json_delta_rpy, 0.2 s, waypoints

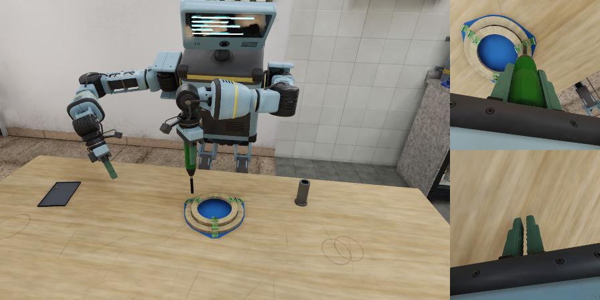R 460 -369 71, 17 42 -89, 71 57 41, 7. L 507 -51 203, -1 0 -100, -80 -60 1, 33. Base. Camera 1271 146 656, -88 -9 -47, -12 99 2

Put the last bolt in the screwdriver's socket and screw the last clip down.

{"right": {"position": {"x": 6.7, "y": -50.5, "z": -1.3}, "rotation": {"roll": -8.4, "pitch": -4.2, "yaw": 6.5}, "grip": 0.08}, "left": {"position": {"x": -0.2, "y": 0.0, "z": 1.2}, "grip": 0.00}, "base": {"forward": -0.1, "left": -0.1, "turn_left": 0.0}}
